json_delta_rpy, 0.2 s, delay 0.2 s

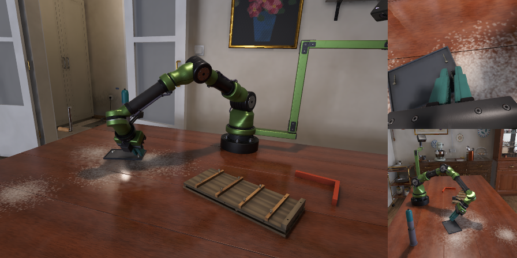R 282 -350 28, -66 -6 -75, -8 100 -1, 13. Camera 1030 119 371, -91 -30 -27, -32 95 3

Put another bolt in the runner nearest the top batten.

{"arm": {"position": {"x": 0.8, "y": -3.8, "z": -0.3}, "rotation": {"roll": 0.2, "pitch": 0.2, "yaw": -4.1}}}
